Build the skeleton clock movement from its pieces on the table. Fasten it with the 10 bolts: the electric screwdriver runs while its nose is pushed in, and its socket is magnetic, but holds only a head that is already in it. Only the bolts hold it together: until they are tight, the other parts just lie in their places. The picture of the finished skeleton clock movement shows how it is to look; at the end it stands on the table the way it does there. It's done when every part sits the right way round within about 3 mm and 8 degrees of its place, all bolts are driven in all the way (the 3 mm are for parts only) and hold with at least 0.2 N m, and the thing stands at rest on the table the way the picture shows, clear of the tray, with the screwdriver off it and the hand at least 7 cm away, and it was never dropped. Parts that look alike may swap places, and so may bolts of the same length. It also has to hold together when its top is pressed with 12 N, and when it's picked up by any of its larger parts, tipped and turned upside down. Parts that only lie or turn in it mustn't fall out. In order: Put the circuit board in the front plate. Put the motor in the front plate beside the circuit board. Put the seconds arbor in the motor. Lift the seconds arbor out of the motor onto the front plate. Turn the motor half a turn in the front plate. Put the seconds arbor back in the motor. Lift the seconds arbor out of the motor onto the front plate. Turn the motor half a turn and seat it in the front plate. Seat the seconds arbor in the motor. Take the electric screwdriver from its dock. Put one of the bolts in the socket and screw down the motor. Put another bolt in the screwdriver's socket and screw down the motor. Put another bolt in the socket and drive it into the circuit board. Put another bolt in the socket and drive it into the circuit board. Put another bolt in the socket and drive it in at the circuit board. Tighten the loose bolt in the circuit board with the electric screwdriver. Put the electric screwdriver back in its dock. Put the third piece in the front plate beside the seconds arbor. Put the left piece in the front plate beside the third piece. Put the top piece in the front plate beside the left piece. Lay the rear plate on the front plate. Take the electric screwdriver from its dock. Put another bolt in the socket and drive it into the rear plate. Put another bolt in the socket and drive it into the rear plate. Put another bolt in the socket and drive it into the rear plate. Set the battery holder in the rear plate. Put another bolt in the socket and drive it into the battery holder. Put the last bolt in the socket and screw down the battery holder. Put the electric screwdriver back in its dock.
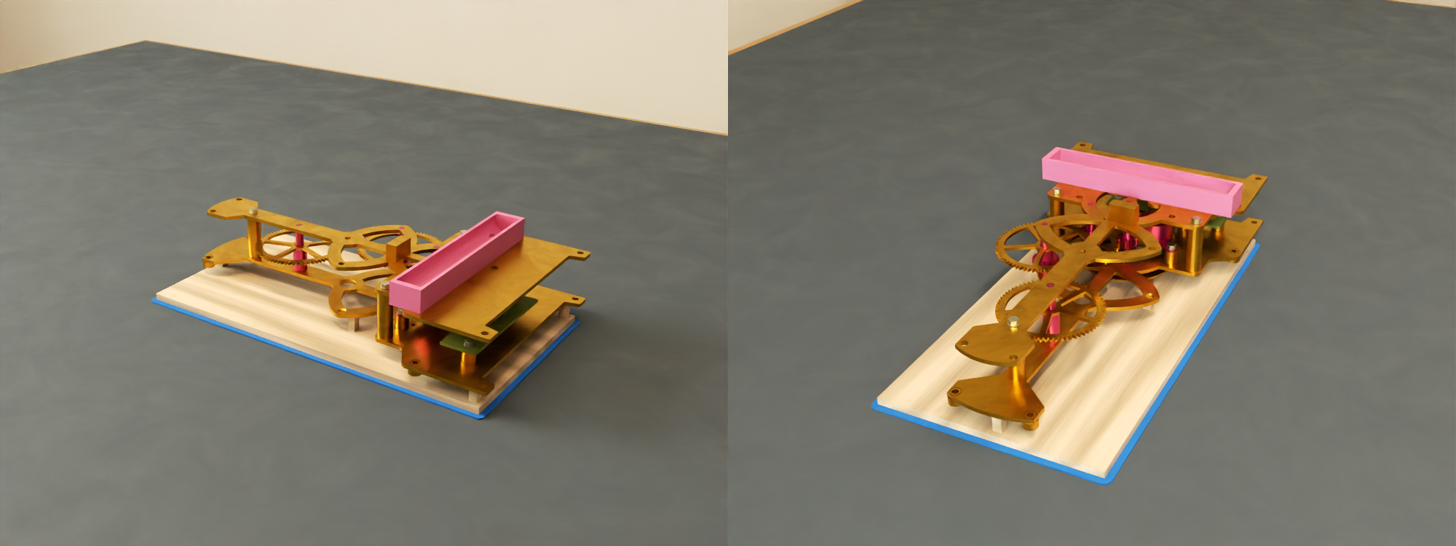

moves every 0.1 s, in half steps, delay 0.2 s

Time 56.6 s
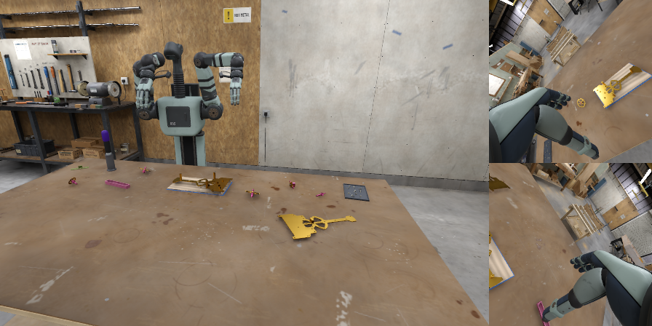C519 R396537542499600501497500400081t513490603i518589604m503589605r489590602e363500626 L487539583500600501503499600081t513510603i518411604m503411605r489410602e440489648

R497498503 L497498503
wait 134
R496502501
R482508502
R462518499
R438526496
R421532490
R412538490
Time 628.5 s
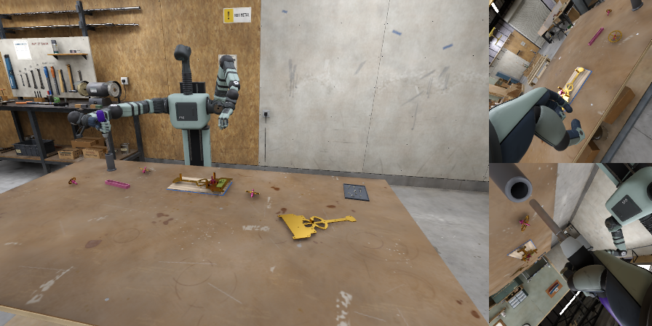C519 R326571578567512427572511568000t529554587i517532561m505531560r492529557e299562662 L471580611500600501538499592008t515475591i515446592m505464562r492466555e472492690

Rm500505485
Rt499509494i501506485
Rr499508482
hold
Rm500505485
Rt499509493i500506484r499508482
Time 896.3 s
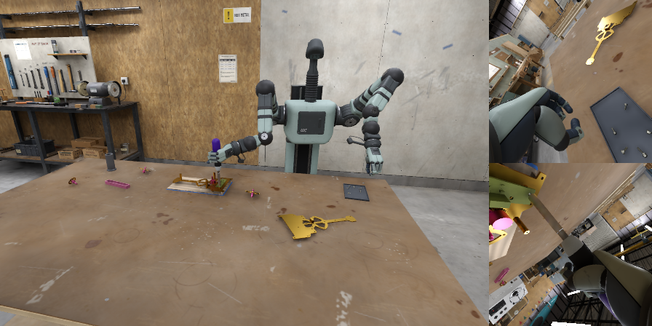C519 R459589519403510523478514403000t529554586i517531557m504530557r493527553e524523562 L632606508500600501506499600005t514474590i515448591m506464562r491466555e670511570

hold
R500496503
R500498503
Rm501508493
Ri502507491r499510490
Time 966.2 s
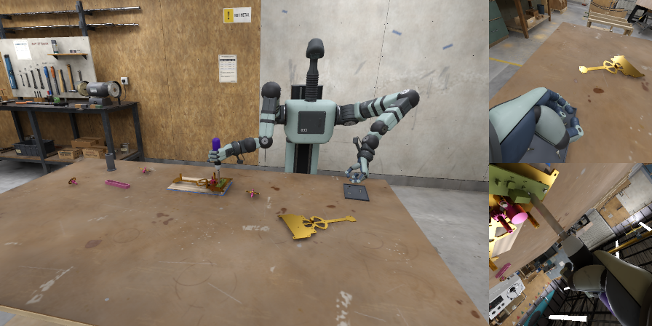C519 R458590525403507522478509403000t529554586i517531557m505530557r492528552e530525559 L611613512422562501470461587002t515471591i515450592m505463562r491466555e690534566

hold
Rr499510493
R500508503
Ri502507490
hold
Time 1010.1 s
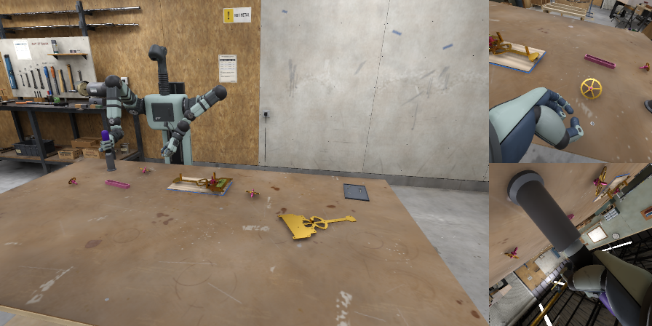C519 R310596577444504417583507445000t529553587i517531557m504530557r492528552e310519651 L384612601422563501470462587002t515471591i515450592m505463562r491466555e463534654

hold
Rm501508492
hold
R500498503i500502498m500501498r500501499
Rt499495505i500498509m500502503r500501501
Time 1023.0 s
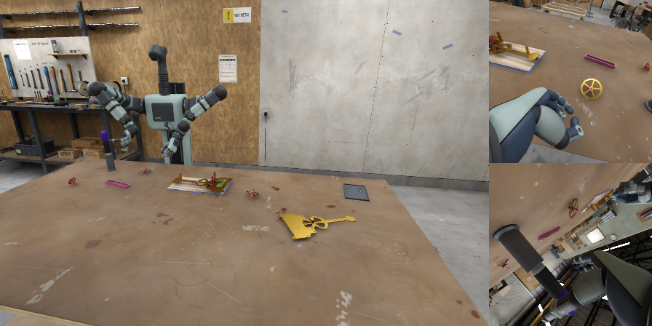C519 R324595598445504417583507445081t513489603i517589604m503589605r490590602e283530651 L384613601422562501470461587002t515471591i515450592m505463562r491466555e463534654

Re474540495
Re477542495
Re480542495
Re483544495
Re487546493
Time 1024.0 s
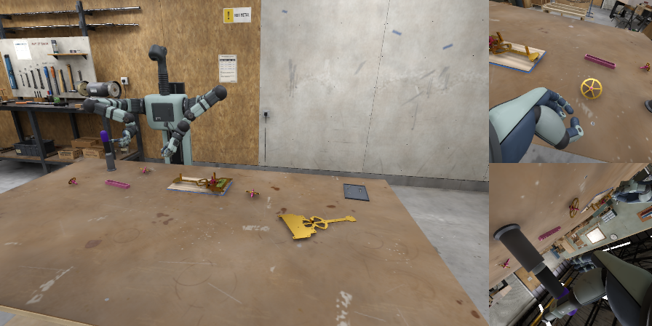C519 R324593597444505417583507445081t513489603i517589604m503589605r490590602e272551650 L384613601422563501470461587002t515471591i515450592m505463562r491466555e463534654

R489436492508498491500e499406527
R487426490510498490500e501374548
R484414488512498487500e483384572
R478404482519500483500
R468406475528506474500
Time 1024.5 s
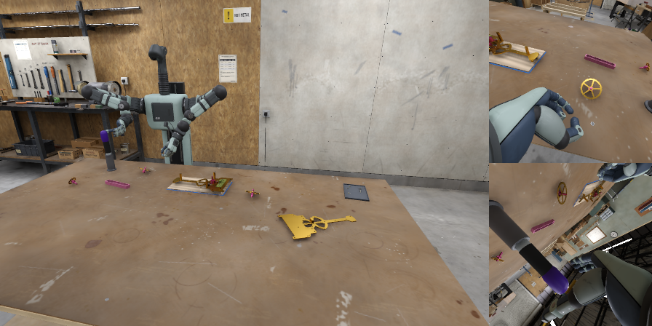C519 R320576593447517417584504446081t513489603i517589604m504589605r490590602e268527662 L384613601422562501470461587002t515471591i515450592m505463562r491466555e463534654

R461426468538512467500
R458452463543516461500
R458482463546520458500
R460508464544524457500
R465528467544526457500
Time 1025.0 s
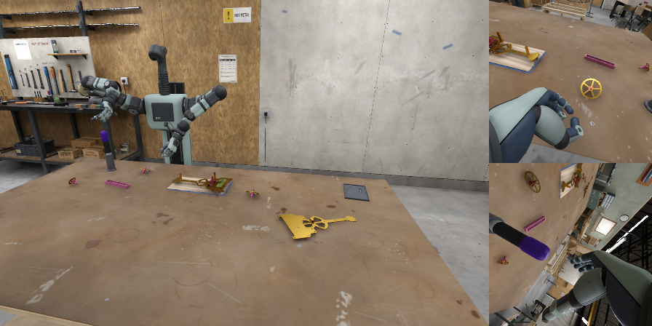C519 R309561584451563440576497435081t513489603i517589604m503589605r490590602e263520673 L384613601422562501470461587002t515471591i515450592m505463562r491466555e463534654

R470546468543526455500
R470562471540524455500e504538465
R470578474535522458500
R468588478530520463500
R471592481526518467500
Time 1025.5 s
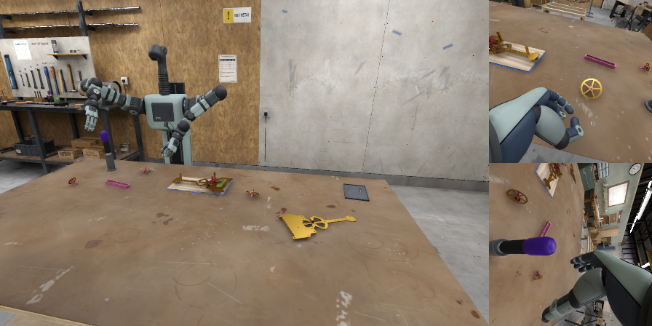C519 R301579577475594479557497418081t513489603i517589604m503589605r490590602e264528666 L384613601422563501470461587002t515471591i515450592m505463562r491466555e463534654

R476588485522516468500
R483572489516512474500
R490554493512510481500
R494538494511508486500
R497522497507504490500
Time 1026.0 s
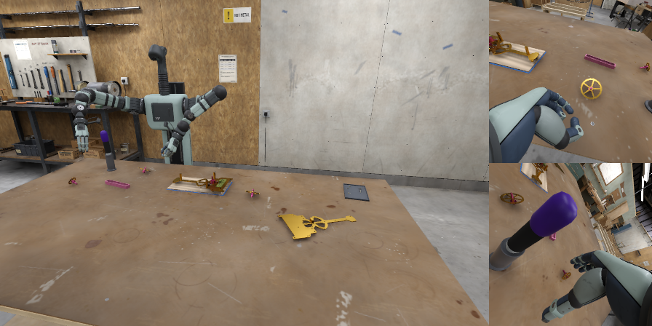C519 R296599574497600498546500411081t513489603i517589604m503589605r490590602e262539661 L384613601422563501470462587002t515471591i515450592m505463562r491466555e463534654

R499508499
hold
hold
R501498504
hold
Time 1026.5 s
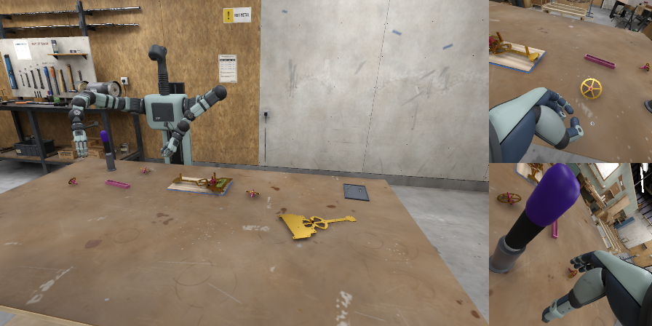C519 R296601573500600500545500411081t513489603i517589604m503589605r490590602e263541659 L384613601422563501470462587002t515471591i515450592m505463562r491466555e463534654

hold
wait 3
B504500500
B514501499
B526502499
B536502499
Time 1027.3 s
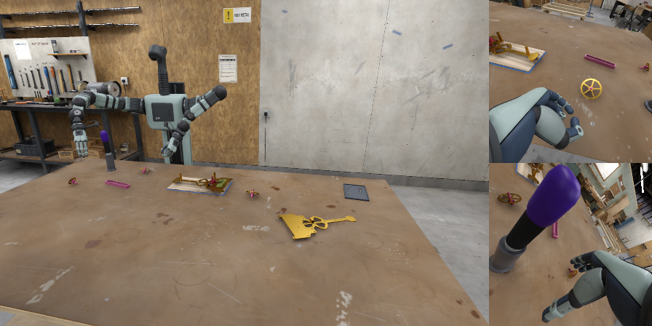C519 R296600573500600499545499411081t513489603i517589604m503589605r490590602e263541657 L384612600422563501470462587002t515471591i515450592m505463562r491466555e463534652

B543502498
B547503498
B546503498
B541502498
B532502499
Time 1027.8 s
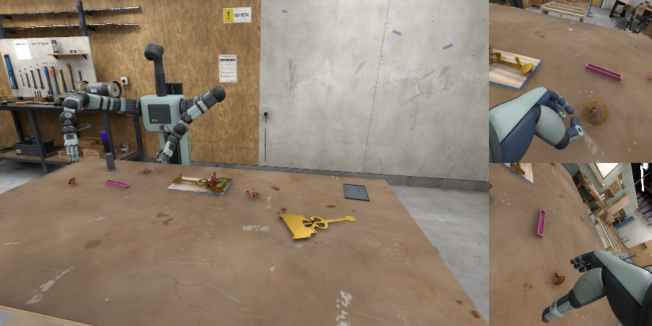C519 R295601548500600500545500411081t513489603i517589604m503589605r490590602e262541635 L383613575422563502471461587002t515471591i515450592m505463562r491466555e462534628

B522502499
hold
hold
hold
hold
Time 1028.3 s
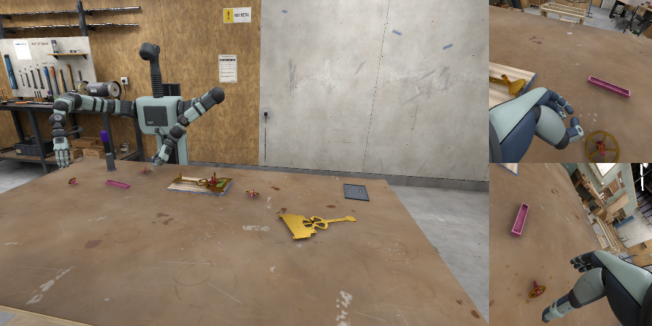C519 R295601539500600500544500410081t513489603i517589604m503589605r490590602e262541626 L383613565422563502471461588002t515471591i515450592m505463562r491466555e462534619

hold
hold
hold
hold
hold
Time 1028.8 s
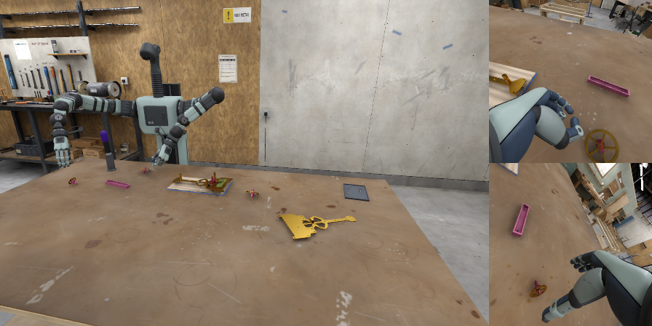C519 R295601539500600500544500410081t513489603i517589604m503589605r490590602e262541626 L382613566422563502471461588002t515471591i515450592m505463562r491466555e462534618

hold
hold
hold
hold
hold
hold
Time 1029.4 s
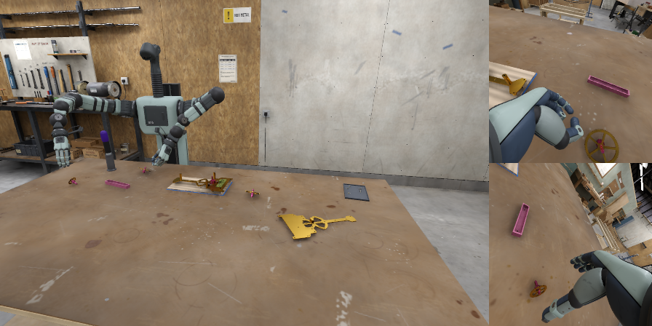C519 R295601539500600500544500410081t513489603i517589604m503589605r490590602e262541626 L383613566422563502471461588002t515471591i515450592m505463562r491466555e462534618

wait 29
R503502500496492504500
R506508494489482509500
R508516486482468513500
R511522480476456519500
R515526476471446525500
R514526474469444526500
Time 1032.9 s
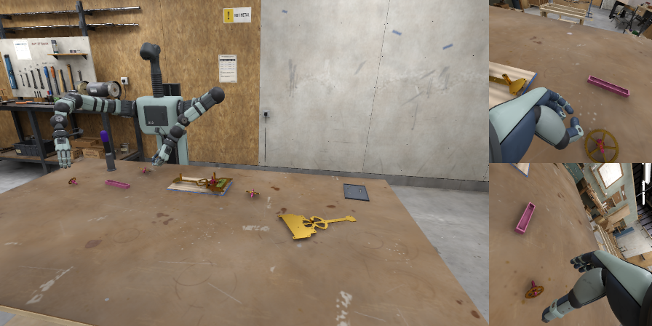C519 R296603537493599489560496420081t513489603i517589604m503589605r490590602e263542625 L383613566422563502471462588002t515471591i515450592m505463562r491466555e462534618

R514526474469442526500
R514526474468442525500
R514528474467442526500
R512526473467442526500
R511526474468442525500
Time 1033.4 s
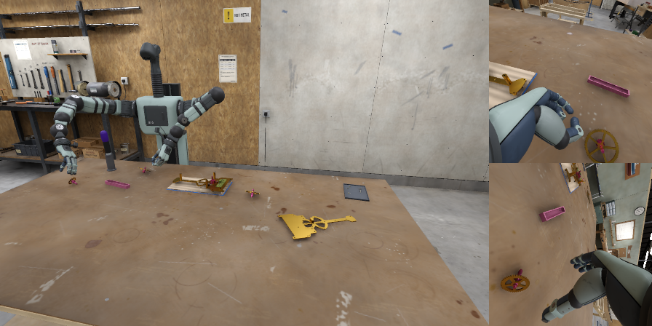C519 R299610528485588456593497463081t513489603i517589604m503589605r490590602e266546621 L383613566422563502471461588002t515471591i515450592m505463562r491466555e462534618

R509526473469442526500
R507524476472450523500
R507520481476460519500
R504514487482470513500
R503508491487478510500
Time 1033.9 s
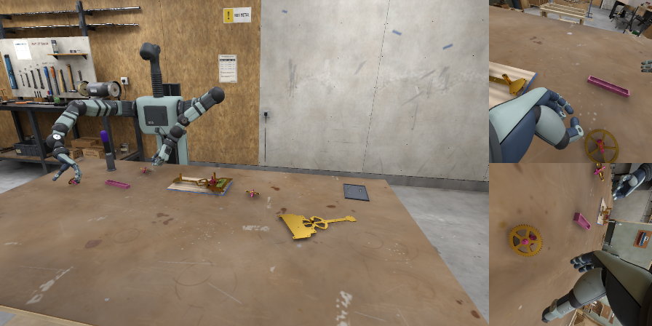C519 R302617519497570428598517512081t513489603i517589604m503589605r490590602e273552614 L383613566422563502471461588002t515471591i515450592m505463562r491466555e462534618

R501504496492488506500
hold
R500498503500500500500
R500498503
hold
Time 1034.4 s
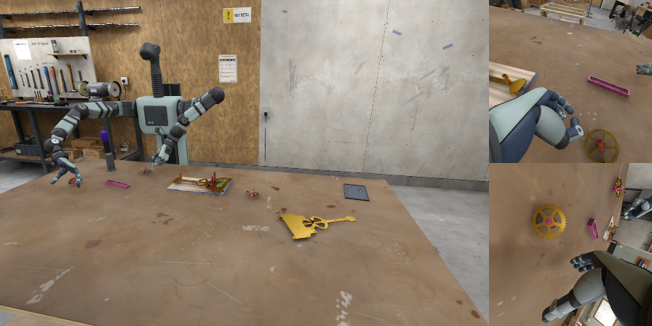C519 R303619517503564423594524524081t513489603i517589604m503589605r490590602e276555613 L383613566422563502471461588002t515471591i515450592m505463562r491466555e462534618

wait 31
Ri501500500r500495501
Ri502500500m501500500r500473499
Rr501448479
Rm502500500r502453457
Rr501474460
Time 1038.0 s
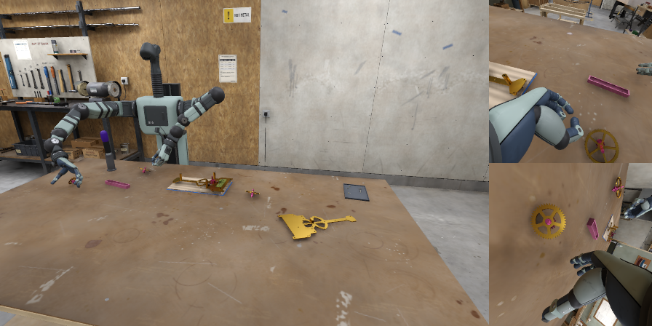C519 R303619517503564423594524523081t513490603i519589604m504589605r490559599e276555613 L383613566422563502471461588002t515471591i515450592m505463562r491466555e462534618

Ri501500500
Rr501499493
Rr500500496
Rr500501496
Ri500499501
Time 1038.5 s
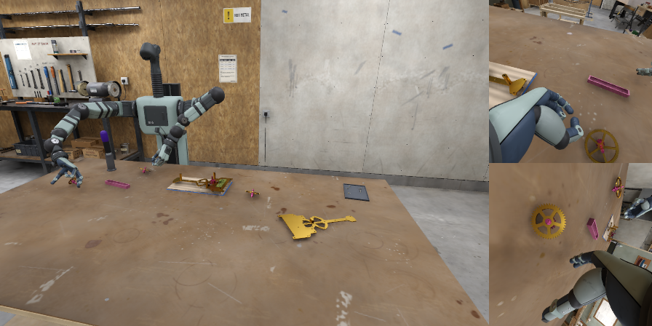C519 R303619517503564423594524523081t513489603i520589604m506589605r491533556e276555613 L383613566422563502471461588002t515471591i515450592m505463562r491466555e462534618

R502494507506504503500t500504501i500492501m500496500
R503488517513514507500t500507501i500489501m500492500
R506482528523526511500t500509501i500488500m500490500
R505478541533536515500t500510500i500490500m500490500
R507474545539544518500t500511500i500490500m500489500
R509472548544548520500t500511500i500489500m500489500
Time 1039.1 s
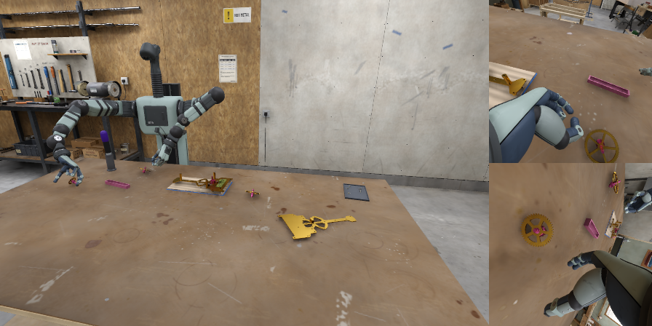C519 R303616523485575436595528511065t513499605i520574605m506579605r491534555e278545614 L382613566422563502471461588002t515471591i515450592m505463562r491466555e462534618

R512472548546548522500t500511500i500489500m500489500
R509472545546550522500t500511500i500489500m500489500
R506476539541544518500t500511500i500489500m500489500
R505482535534536513500t500510500i500495500m500489500
R498498526521524509500t500510500i500495500m500495500
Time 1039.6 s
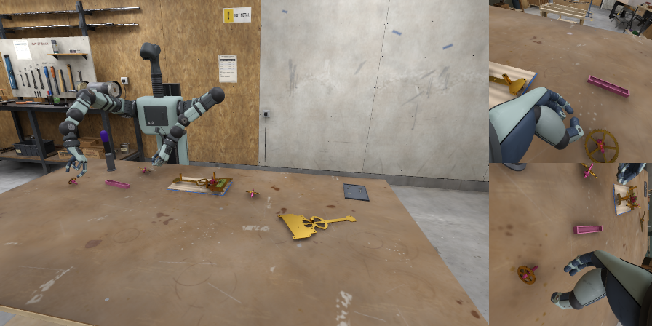C519 R304611535454586479589544486034t513514605i520559605m506563605r491534555e296535610 L383613566422562502471461588002t515471591i515450592m505463562r491466555e462534618

R490512516510512504500t500504500m500495500
R487516507t500504500i500498500
Rt500503499i499498499m500497499
Rt500505499i499497499m500497499r500500498
Rt500501500i500501500m500499500r500500501
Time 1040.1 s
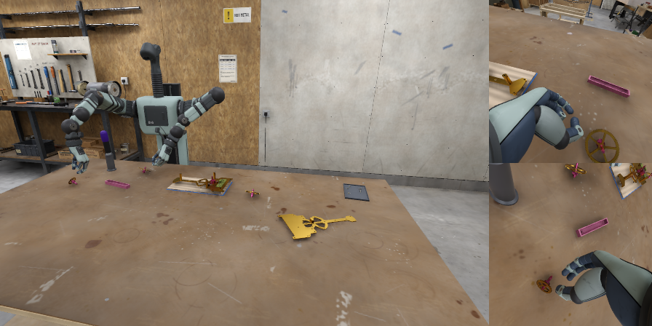C519 R302612539448585498584551480015t513525604i520552605m506553605r491534555e300537609 L383613566422563502471461588002t515471591i515450592m505463562r491466555e462534618

Rm500500501r500500501
R499500504
hold
hold
R500498503
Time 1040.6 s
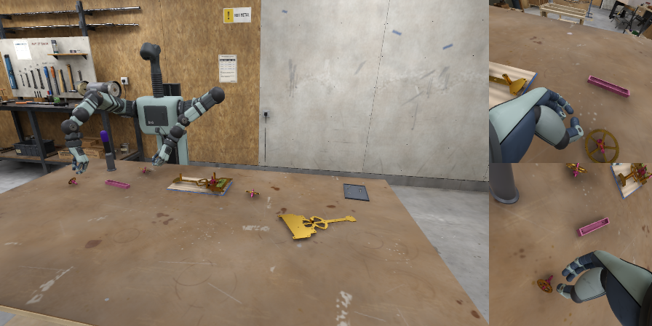C519 R303612539448585498584551480014t513526604i520553605m506552606r491534556e300537609 L383613566422562502471461588002t515471591i515450592m505463562r491466555e462534618

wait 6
R497502503
R489516506501502501500
R482530507
R480532506500502500500
R483524506
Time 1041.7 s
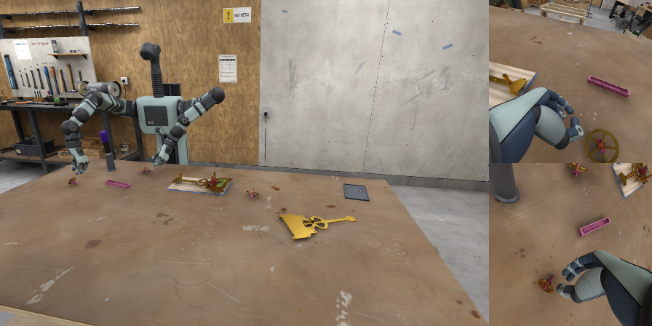C519 R301615540447585499583552480014t513526604i520553605m506552606r491534556e299539608 L383613566422562502471461588002t515471591i515450592m505463562r491466555e462534618

R492512506
hold
hold
hold
hold
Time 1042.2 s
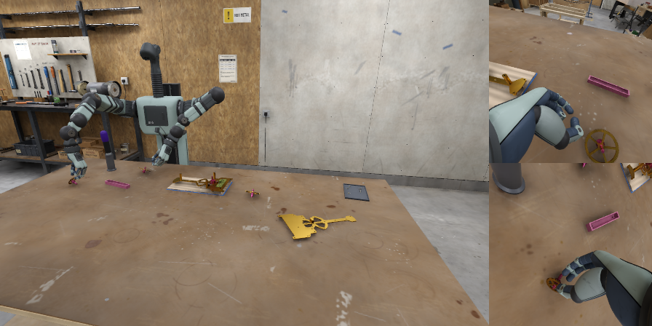C519 R299618540447585499583552479014t513526604i520553605m506552606r491534556e297540608 L383613566422562502471461588002t515471591i515450592m505463562r491466555e462534618

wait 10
R494502503
R490510502497502500500
R487514502
R489510503499500499500
R492506503
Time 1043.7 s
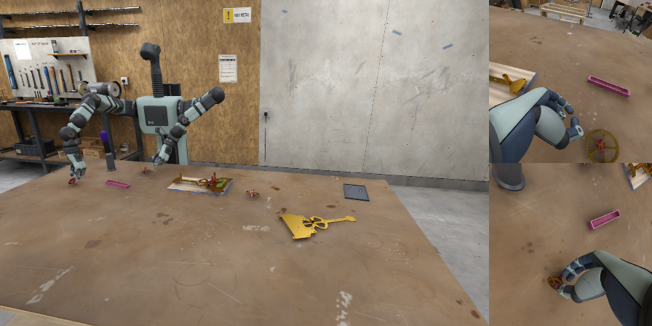C519 R297620540447585499583551478014t513526604i520553605m506552606r491534556e296541608 L383613566422562502471461588002t515471591i515450592m505463562r491466555e462534618

R496502504
hold
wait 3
R501498501
R504498501
R504498501
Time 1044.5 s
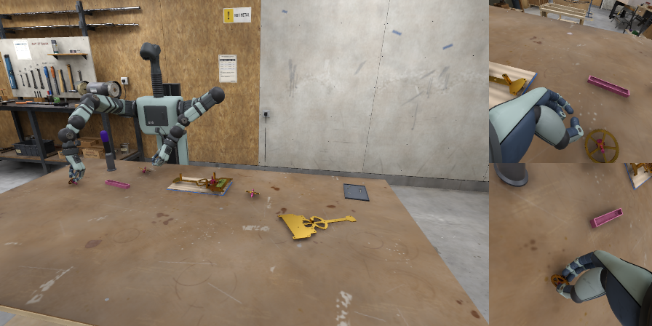C519 R296621540447585498583551478014t513526604i520553605m506552606r491534556e295541608 L383613566422562502471461588002t515471591i515450592m505463562r491466555e462534618

hold
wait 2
Rt500502500i500499500m500497500
Rt500505500i500496500m500494500
Ri500495500m500494500
Rt500505500i500495500m500494499
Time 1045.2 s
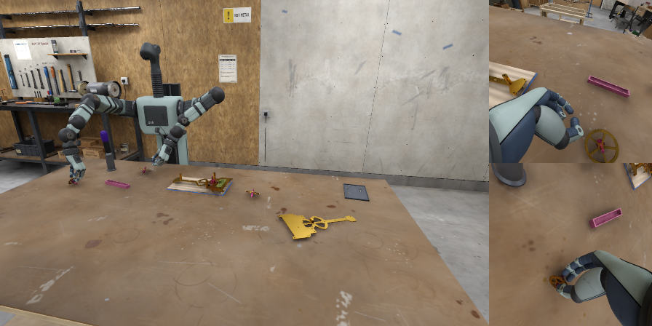C519 R297621540447585498583551478010t513528604i520552605m506550606r491534556e296541608 L383613566422562502471461588002t515471591i515450592m505463562r491466555e462534618

Rt500504500i500495500m500494499
Rt500504500i500495500
Ri500495500m500499500
Rt500505498i499498499m499498499
Rt501511496i499497498m499496498r500500498
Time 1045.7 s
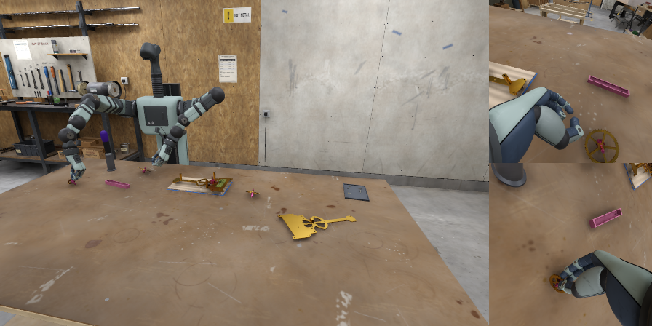C519 R297621540447585498583551478000t513532605i520545606m506543606r491534556e296541608 L383613566422562502471461588002t515471591i515450592m505463562r491466555e462534618

Rt501515494i498495497m499493496
Rr500500497
Ri499494498m499492496
R499496504r500500498
R499488504r500500498
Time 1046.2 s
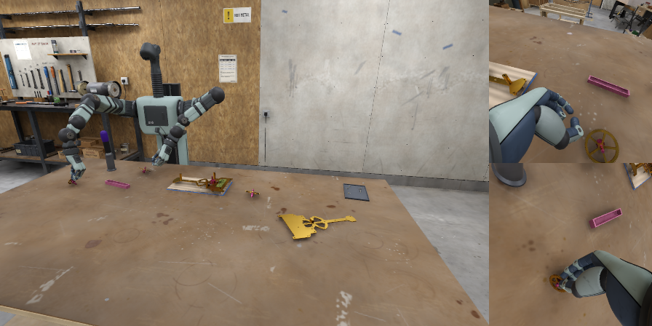C519 R297621540447585498583551478000t513534604i519545605m505543605r491534553e296541608 L383613566422562502471461588002t515471591i515450592m505463562r491466555e462534618

R499480504r500500498
R499474504r500500498
R500468503r500501498
R501466501r500501498
R500466500r500501498
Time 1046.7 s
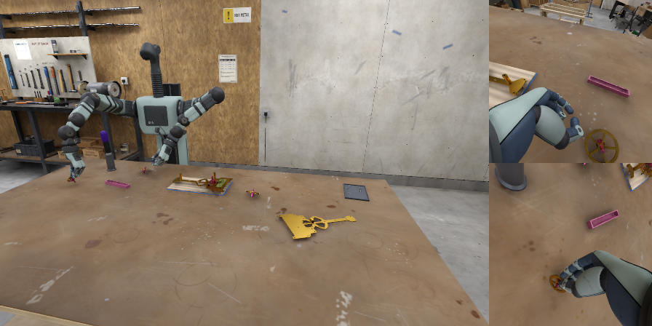C519 R297617540447585498583551478000t513534604i520545605m504543605r491534550e296538609 L383613566422562502471461588002t515471591i515450592m505463562r491466555e462534618

R500472500
R499480501i498494497r500501499
Rr500501499
Rr500501499
hold
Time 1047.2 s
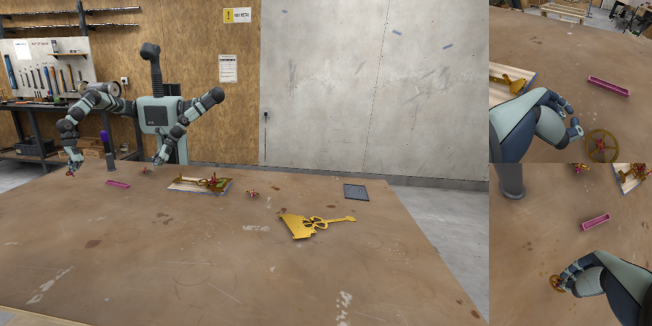C519 R297610540447585498583551478000t513534604i520545605m504543605r491535548e297535610 L383613566422562502471461588002t515471591i515450592m505463562r491466555e462534618

hold
hold
Rt500513495i499494498
hold
hold
hold
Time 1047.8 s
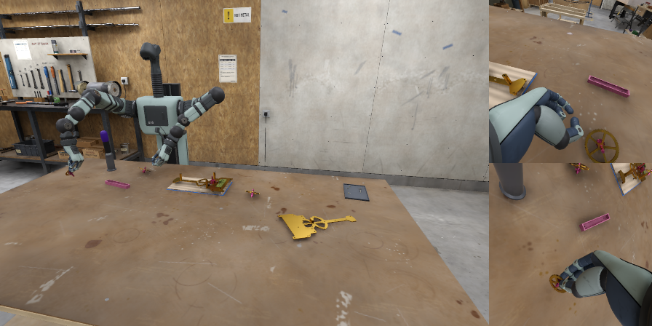C519 R297610540447585498583551478000t513534604i519545605m504543605r491536547e297535610 L383613566422562502471461588002t515471591i515450592m505463562r491466555e462534618

hold
hold
hold
hold
hold
hold
hold
hold
hold
hold
hold
Rt500513495
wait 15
R500494503 L500494503
R499484504 L500484503
R499472504 L500472503
R501464504 L500462500
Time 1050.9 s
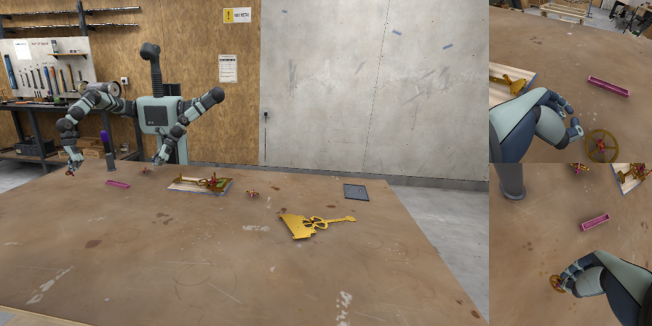C519 R297609540447585498583551478000t512534604i519545605m504543605r491536547e297535610 L383611566422563502471461588002t515471591i515450592m505463562r491466555e462533619

R503460503t499513495 L500460500
R500466503 L499464501
R499476501m500492495 L499476504
Rt500513495 L497488503
L499496501
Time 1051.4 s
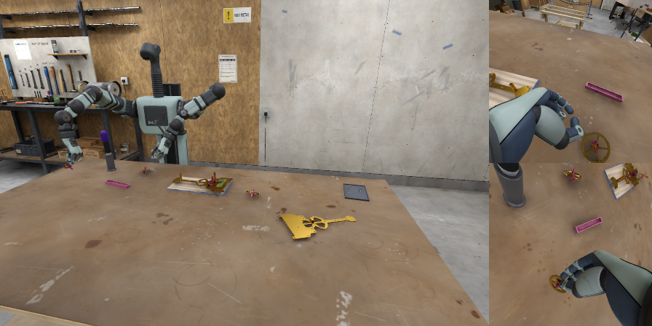C519 R297600540447585498583551478000t512534604i519545605m504543605r491536547e299531611 L383603566422562502471461588002t515471591i515450592m505463562r491466555e463528622

Rm500492496
hold
hold
Rm499493496
hold
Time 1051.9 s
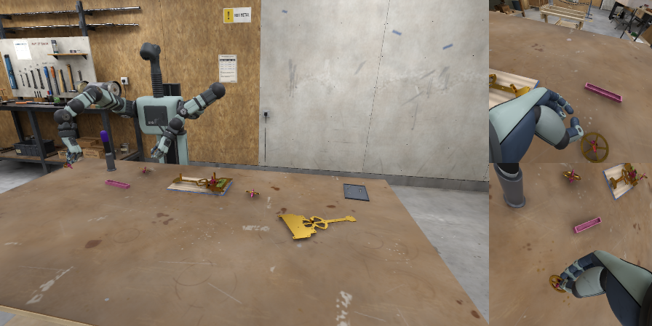C519 R297600540447585498583551478000t512534604i519545605m506543605r491536547e299531611 L383602566422562502471461588002t515471591i515450592m505463562r491466555e463528622

hold
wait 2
Rm499492496 B501505500
B502514500
Rt501513495 B504526500
R509496503500500500500 B505536500
